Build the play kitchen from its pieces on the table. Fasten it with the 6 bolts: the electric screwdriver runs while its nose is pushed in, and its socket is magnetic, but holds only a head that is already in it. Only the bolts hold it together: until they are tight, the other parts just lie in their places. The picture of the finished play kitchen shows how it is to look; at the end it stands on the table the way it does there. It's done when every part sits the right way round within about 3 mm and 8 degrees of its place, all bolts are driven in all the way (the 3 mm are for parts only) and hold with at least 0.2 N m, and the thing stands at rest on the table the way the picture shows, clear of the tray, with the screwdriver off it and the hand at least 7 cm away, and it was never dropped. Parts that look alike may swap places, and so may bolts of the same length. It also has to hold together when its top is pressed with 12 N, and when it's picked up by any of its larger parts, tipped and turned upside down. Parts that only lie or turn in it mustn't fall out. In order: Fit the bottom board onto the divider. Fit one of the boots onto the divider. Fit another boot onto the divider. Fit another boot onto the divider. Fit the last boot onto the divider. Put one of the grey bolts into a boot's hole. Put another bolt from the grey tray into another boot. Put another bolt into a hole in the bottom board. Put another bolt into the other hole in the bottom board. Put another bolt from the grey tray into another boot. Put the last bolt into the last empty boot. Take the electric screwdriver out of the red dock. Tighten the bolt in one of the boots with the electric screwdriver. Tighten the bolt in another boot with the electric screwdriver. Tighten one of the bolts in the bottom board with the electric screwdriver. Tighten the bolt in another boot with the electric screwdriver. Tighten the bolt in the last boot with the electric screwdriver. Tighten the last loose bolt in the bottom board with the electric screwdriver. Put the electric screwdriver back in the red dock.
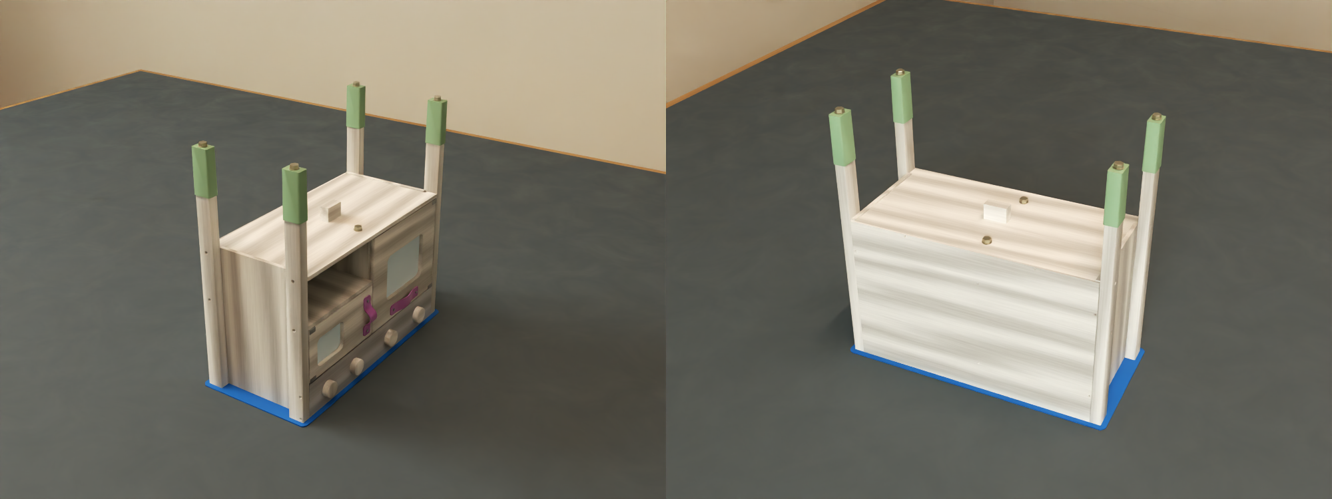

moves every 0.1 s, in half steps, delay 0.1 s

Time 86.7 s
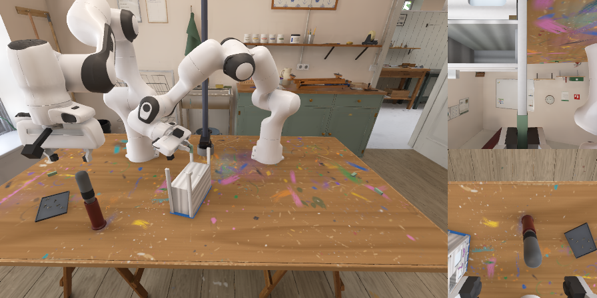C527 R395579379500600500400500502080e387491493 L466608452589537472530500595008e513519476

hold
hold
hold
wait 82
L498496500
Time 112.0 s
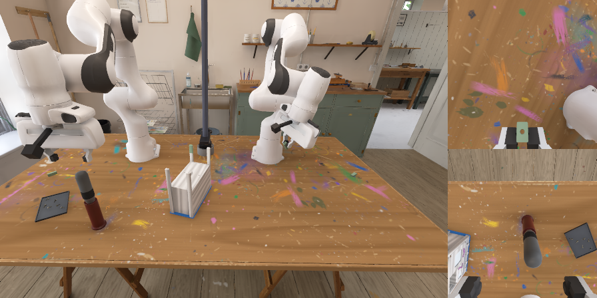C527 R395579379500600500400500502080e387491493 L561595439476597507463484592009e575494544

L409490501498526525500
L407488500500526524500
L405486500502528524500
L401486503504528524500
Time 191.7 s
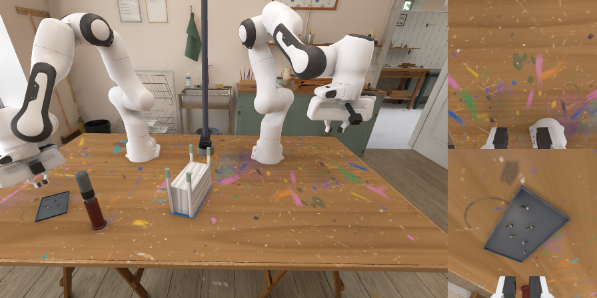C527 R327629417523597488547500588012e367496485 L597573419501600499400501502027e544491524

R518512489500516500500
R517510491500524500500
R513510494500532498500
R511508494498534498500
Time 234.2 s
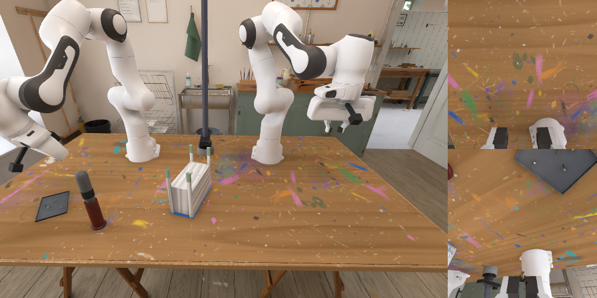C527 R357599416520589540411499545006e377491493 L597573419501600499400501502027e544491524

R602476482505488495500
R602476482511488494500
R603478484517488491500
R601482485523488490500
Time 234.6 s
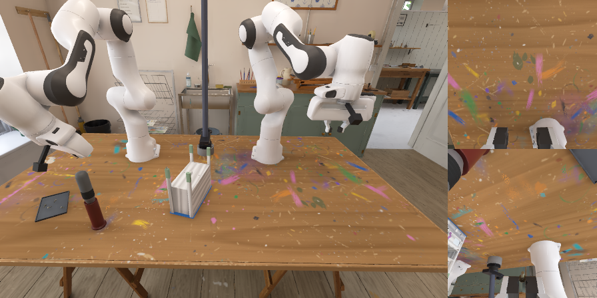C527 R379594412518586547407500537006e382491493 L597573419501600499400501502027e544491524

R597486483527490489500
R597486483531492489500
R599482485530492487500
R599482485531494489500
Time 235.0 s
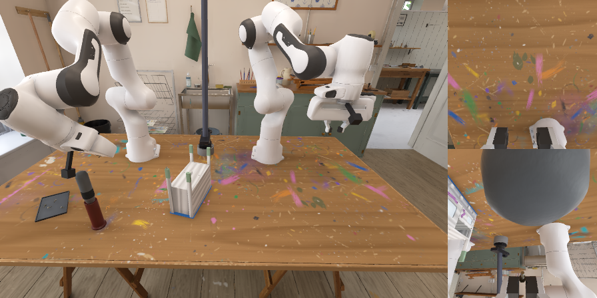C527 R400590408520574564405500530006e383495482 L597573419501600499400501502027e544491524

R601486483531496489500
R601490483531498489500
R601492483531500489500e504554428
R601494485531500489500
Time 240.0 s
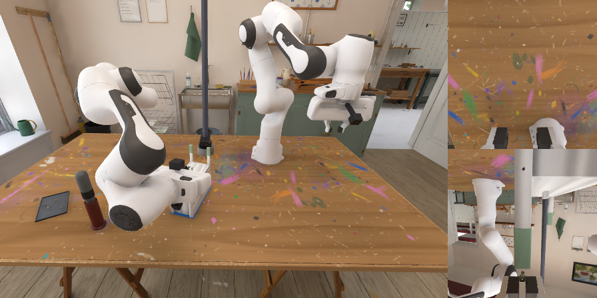C527 R471599399529518594404501529006e401544440 L597573419501600499400501502027e544491524

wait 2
R500502500
R502502502
hold
R503502504506500499500
R501502504513500496500
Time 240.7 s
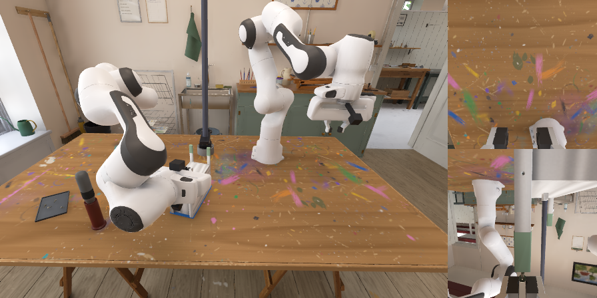C527 R471600399529518594404501529006e401544440 L597573419501600499400501502027e544491524

R500500502523500494500
R500500500529500491500
R497500496533500490500
R497500494533500490500
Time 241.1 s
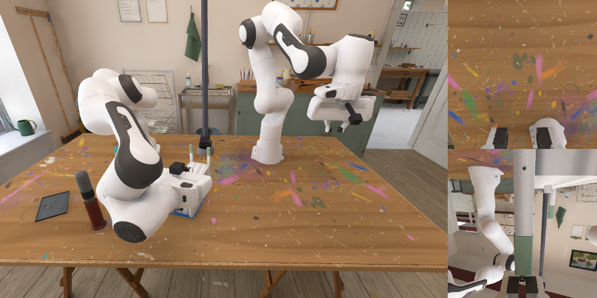C527 R472600400529503596404500529006e401552438 L597573419501600499400501502027e544491524

R497500494531500491500
R499500496529500491500
R497502496519500495500
hold
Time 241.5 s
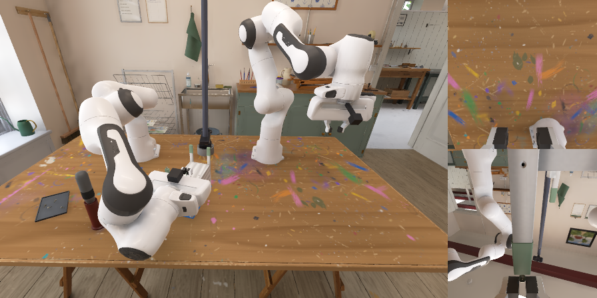C527 R471600399529481594404500529006e401565436 L597573419501600499400501502027e544491524

hold
hold
hold
hold
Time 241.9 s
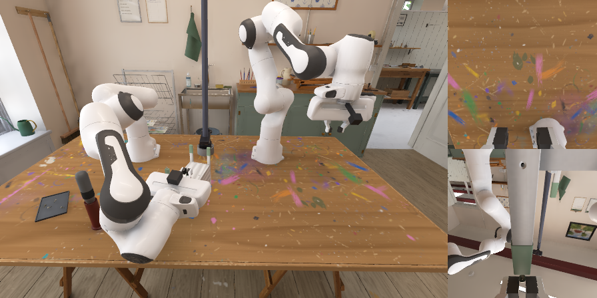C527 R471600399528477593404500529006e401567436 L597573419501600499400501502027e544491524

R500504500
hold
hold
hold
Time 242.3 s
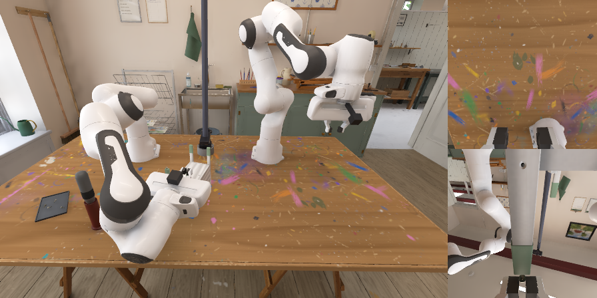C527 R471600399528477593404500529006e401567436 L597573419501600499400501502027e544491524

hold
hold
hold
hold
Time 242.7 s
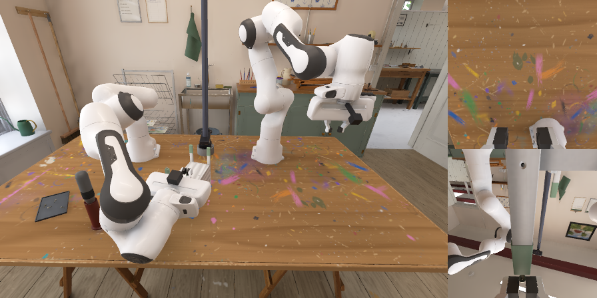C527 R471600399528477593404500529006e401567436 L597573419501600499400501502027e544491524

hold
hold
hold
hold
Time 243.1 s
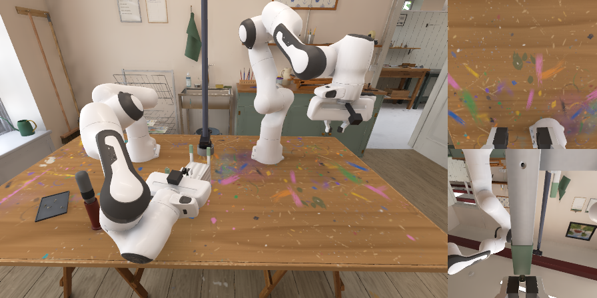C527 R471600399528477593404500529006e401567436 L597573419501600499400501502027e544491524

R500502500
hold
R500500500
R500498500
R500498500494500501500
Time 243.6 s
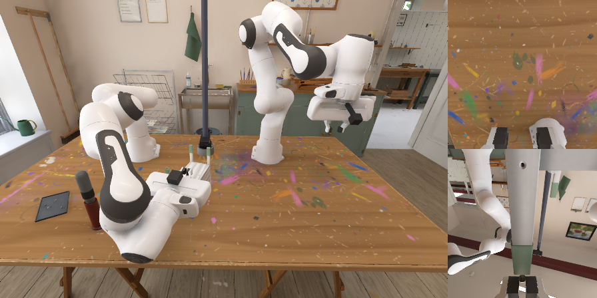C527 R471600399528477593404500529006e401567436 L597573419501600499400501502027e544491524

R500498500488500502500
R502498502481500505500
R503500504475500508500
R500498502471500509500
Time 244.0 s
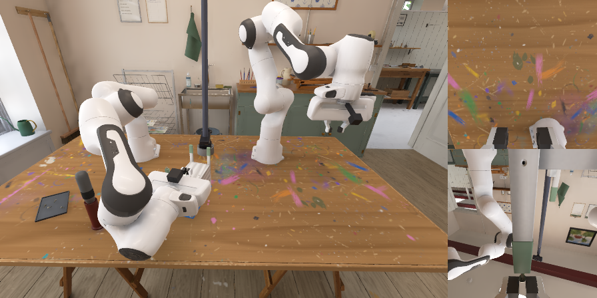C527 R471600399529485595404501529006e401563436 L597573419501600499400501502027e544491524

R500500500469500509500
R500500500471500509500
R500498502473500509500
R498498502479500506500
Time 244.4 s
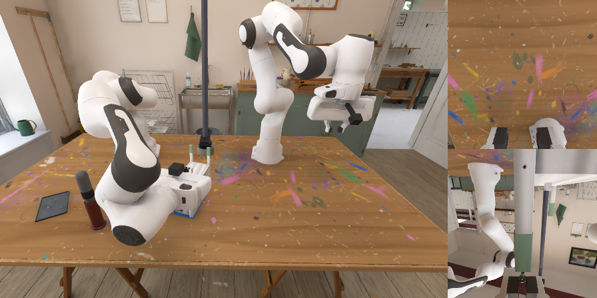C527 R471599399529506595404500529006e401551438 L597573419501600499400501502027e544491524

R500498500485500505500
hold
hold
hold
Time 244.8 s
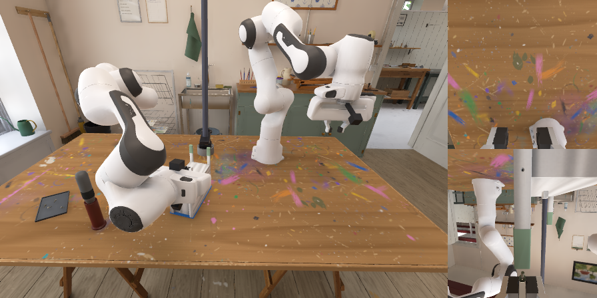C527 R471599399529518594404500529006e401544440 L597573419501600499400501502027e544491524

R500500500500500500500
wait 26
R500502502500500498500
R500504502499500496500
R500504502
hold
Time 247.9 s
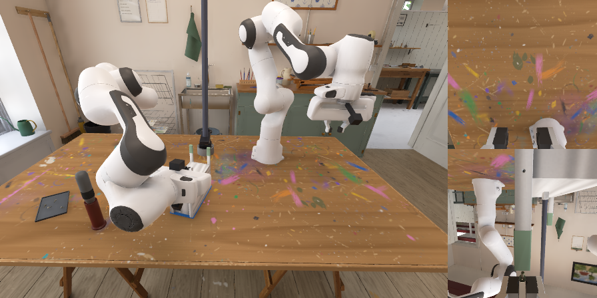C527 R471599399529518594404502529006e401544440 L597573419501600499400501502027e544491524

R500502500
hold
R500504500
R500502502
R500502502504498497500
R501502504510498496500
R500502502519500495500
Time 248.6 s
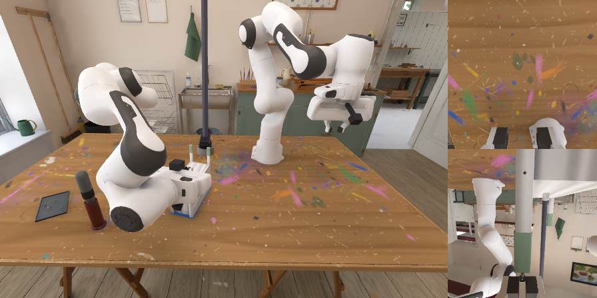C527 R471600400529517594404503529006e401545440 L597573419501600499400501502027e544491524

R500500502527500493500
R500500498533500490500
R499500494533500490500
R497500494531500491500
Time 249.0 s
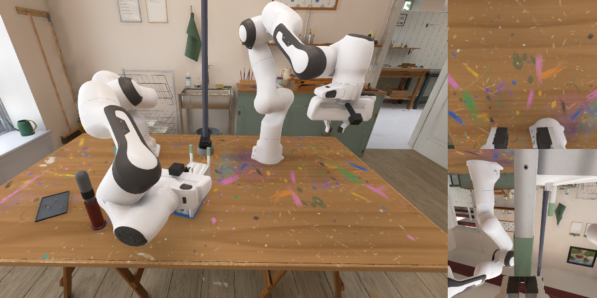C527 R472600400529499596404502529006e401554437 L597573419501600499400501502027e544491524

R497500496529500491500
R497500496521500492500
hold
R500502498
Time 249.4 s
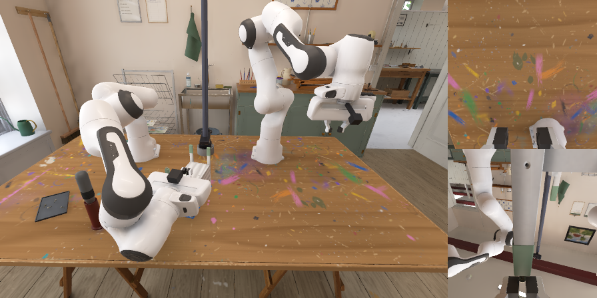C527 R471600399528479594404502529006e401566436 L597573419501600499400501502027e544491524

hold
hold
R500504500
hold
hold
R500502500
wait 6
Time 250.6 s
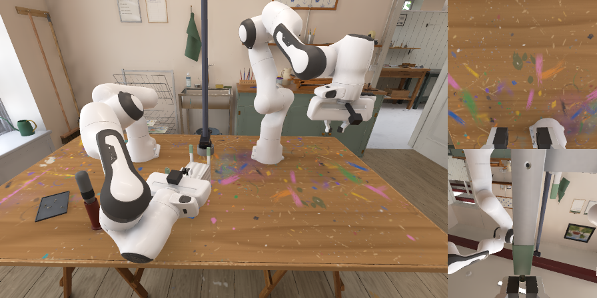C527 R471600399528477593404503529006e401567436 L597573419501600499400501502027e544491524

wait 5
R500500500
hold
R502498500
R502498500494500501500
R502498502489500504500
R500498502479500508500
R500500502473500509500
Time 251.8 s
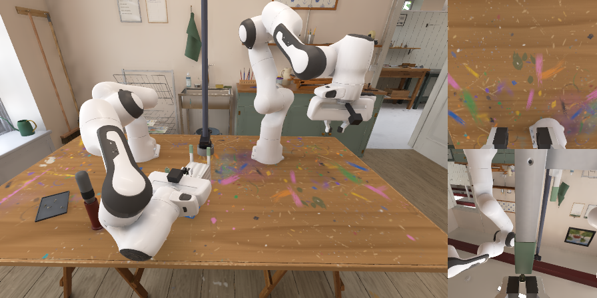C527 R471599399528483594404502529006e401565436 L597573419501600499400501502027e544491524

R500498502469500507500
R500500502469500509500
R500498500471500509500
R498500500473500509500
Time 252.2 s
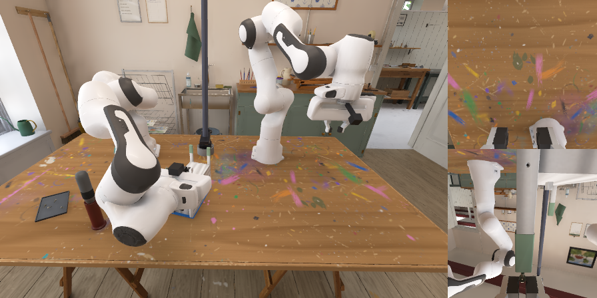C527 R472599399529505596404502529006e401553438 L597573419501600499400501502027e544491524

R500498502481500505500
R500498500489500504500
R500500500494500503500
hold
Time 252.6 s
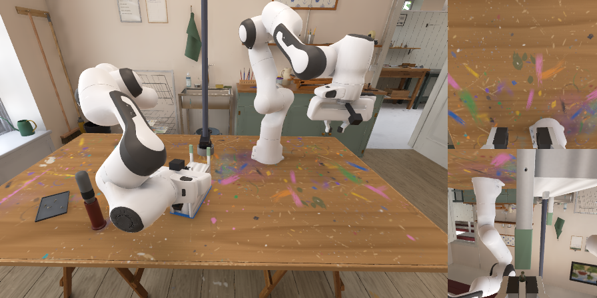C527 R471599399528518594404502529006e401545440 L597573419501600499400501502027e544491524

hold
hold
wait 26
R500502500500502502500
R500506500503502504500
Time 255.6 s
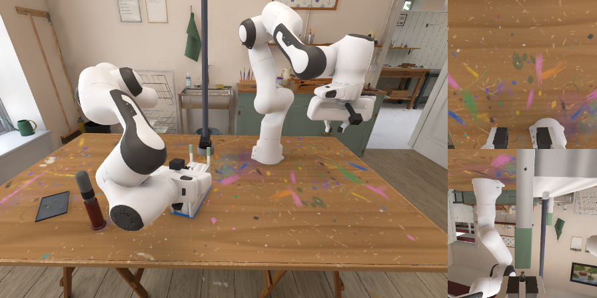C527 R471599399529518594404502529006e401544440 L597573419501600499400501502027e544491524

hold
R500504500
hold
R500502502
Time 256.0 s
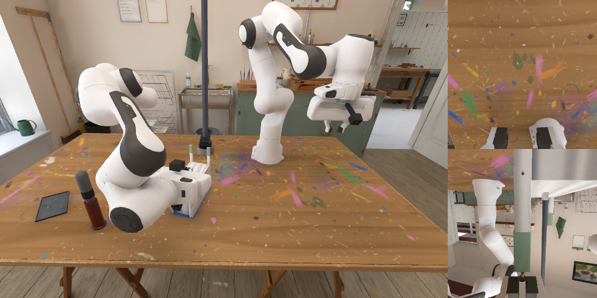C527 R471600399529517594404500530006e401544440 L597573419501600499400501502027e544491524

hold
R503502504
R503502504506502499500
R503502504513500496500
R498502500523500494500
R500502498529500491500
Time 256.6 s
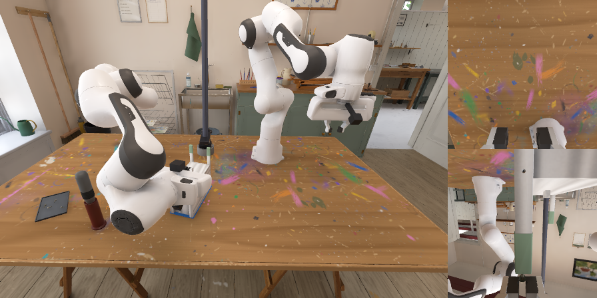C527 R472600400530513595405500530006e401546439 L597573419501600499400501502027e544491524

R497500496531500491500
R497498496533500490500
R497498496531500491500
R499500494527500491500
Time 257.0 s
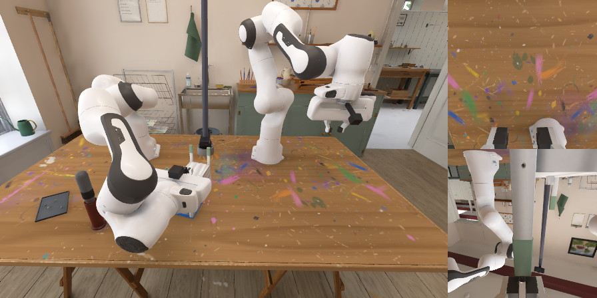C527 R472600399530490595405500530006e401559437 L597573419501600499400501502027e544491524

R499502496517500495500
R500504498
R498504498
hold
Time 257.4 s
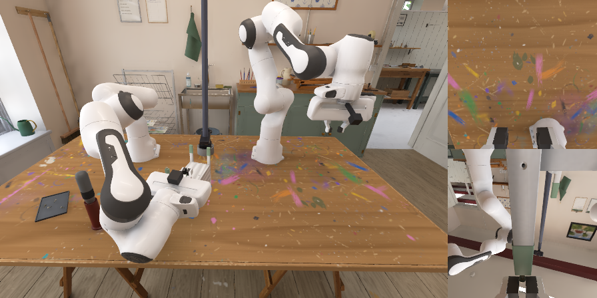C527 R471600399529477593404500530006e401566436 L597573419501600499400501502027e544491524

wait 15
R500502500
hold
R500500500
R498500500494500501500
R498498500488500502500
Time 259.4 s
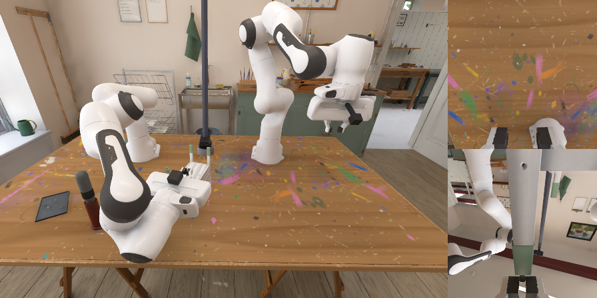C527 R471600399529477593404500530006e401567436 L597573419501600499400501502027e544491524

R500498502483500505500
R500498502475500508500
R500498502471500509500
R500498502469500509500
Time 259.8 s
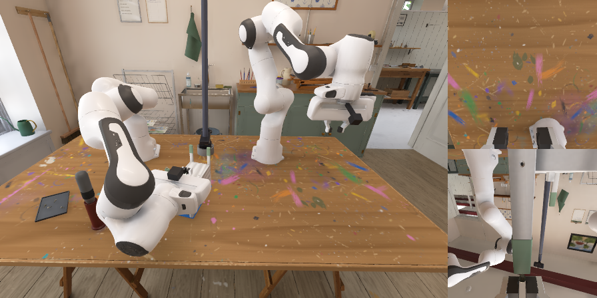C527 R471599399530492595405500530006e401560437 L597573419501600499400501502027e544491524

R500500502469500509500
R500498500471500507500
R500500500479500506500
R500500502487500504500
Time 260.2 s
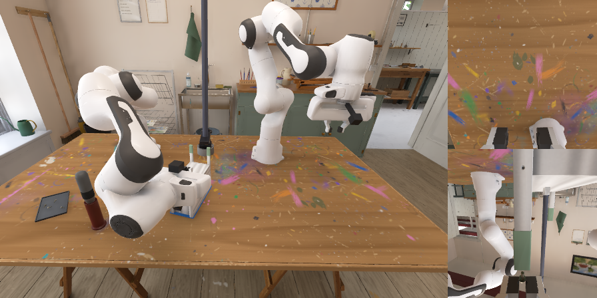C527 R471599399530513595405501530006e401547439 L597573419501600499400501502027e544491524

hold
R500498500
hold
hold
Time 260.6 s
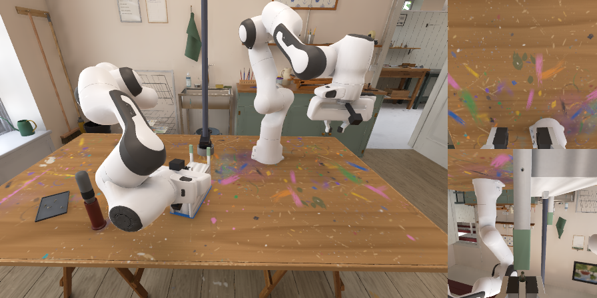C527 R471599399529517594405500530006e401544440 L597573419501600499400501502027e544491524

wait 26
R500502500
R500504500497500496500
R500506500
R500502500500498498500
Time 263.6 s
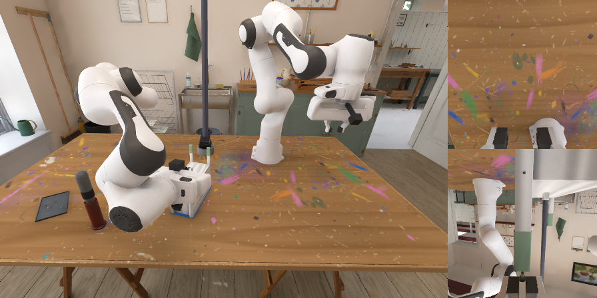C527 R471600399530518594405502530006e401544440 L597573419501600499400501502027e544491524

R500502500
R500502500500500500500
R500502502
hold
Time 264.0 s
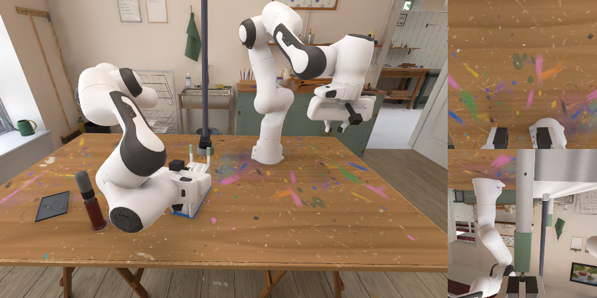C527 R471600399529518594404503529006e401544440 L597573419501600499400501502027e544491524

R503502504506500499500
R503502504511500496500
R500500502519500495500
R500500500527500491500
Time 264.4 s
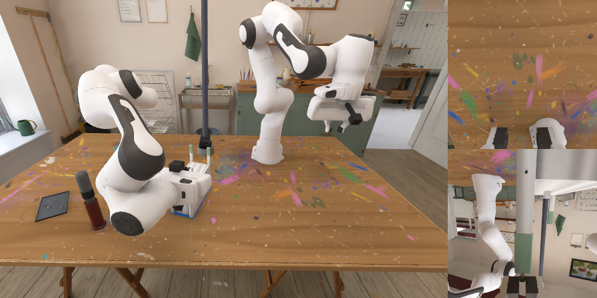C527 R472600399529512595404503529006e401546439 L597573419501600499400501502027e544491524

R498500498533500490500
R497500496533500490500
R497500494531500491500
R499500494529500491500
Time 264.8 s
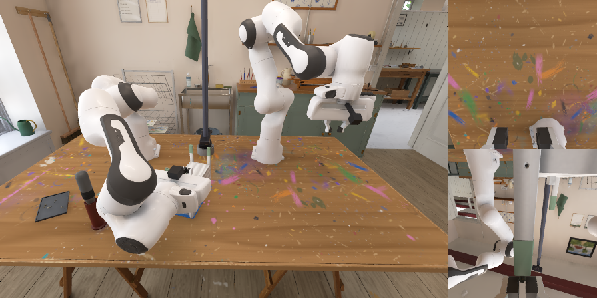C527 R471600399529490595405502530006e400558437 L597573419501600499400501502027e544491524

R499502496521500492500
R500502498
hold
hold
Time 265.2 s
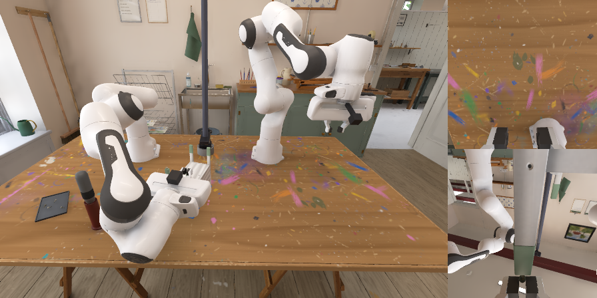C527 R471600399528477593405503530006e401567436 L597573419501600499400501502027e544491524

R500504500
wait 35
R498502500
hold
R500498498
R500498500
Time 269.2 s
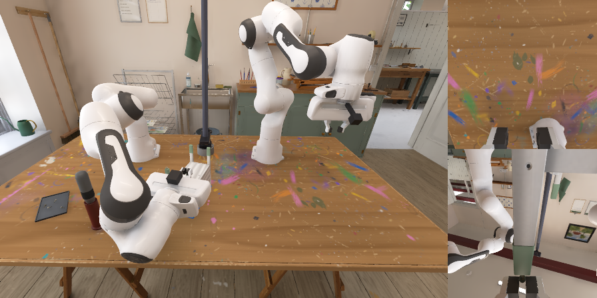C527 R471600399529477593405503530006e401566436 L597573419501600499400501502027e544491524

R500496502
R500496502496500503500
R500496502489500504500
R501498504479500506500
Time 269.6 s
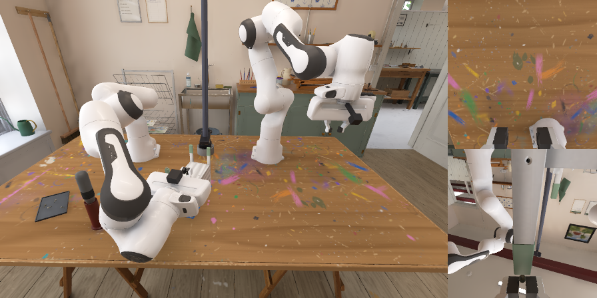C527 R471599399529478593405502530006e400565436 L597573419501600499400501502027e544491524

R503498504473500509500
R503500504469500511500
R501500504468500512500
R498498502469500509500
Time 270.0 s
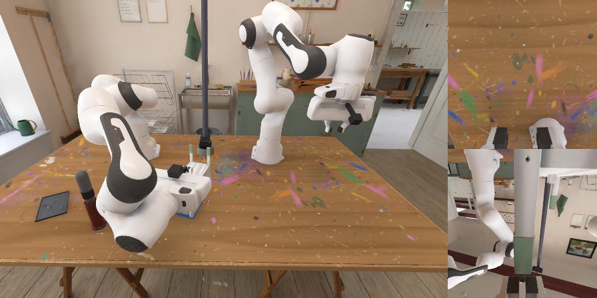C527 R472599399530496595405502530006e400555437 L597573419501600499400501502027e544491524

R498498502473500509500
R500498502479500506500
R502498502485500505500
hold
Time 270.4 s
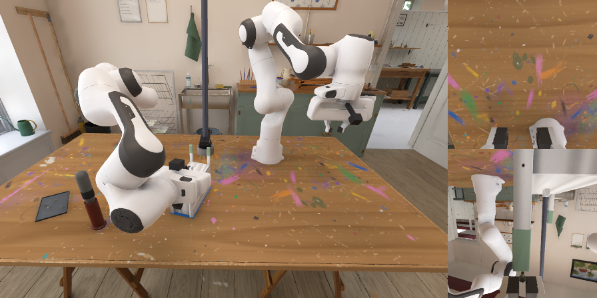C527 R471599400529516594404502529006e401543440 L597573419501600499400501502027e544491524

hold
hold
hold
hold
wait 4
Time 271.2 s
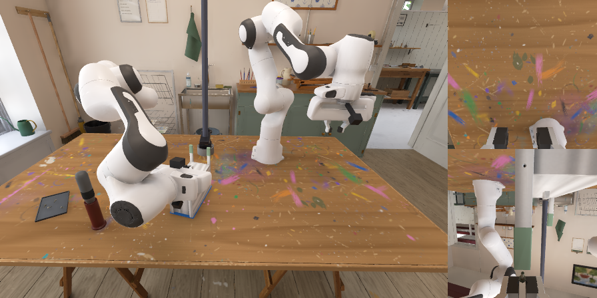C527 R472599400529520594404502529006e401541441 L597573419501600499400501502027e544491524

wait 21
R500502500502500500500
R500504500506500497500
R500506500
R500506500
hold
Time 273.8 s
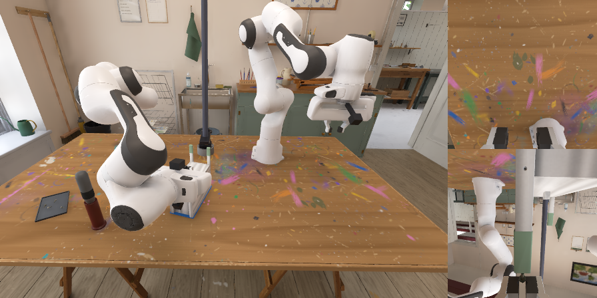C527 R472600400529517594404502529006e401543440 L597573419501600499400501502027e544491524

R500502500
R500502500
hold
R500502502
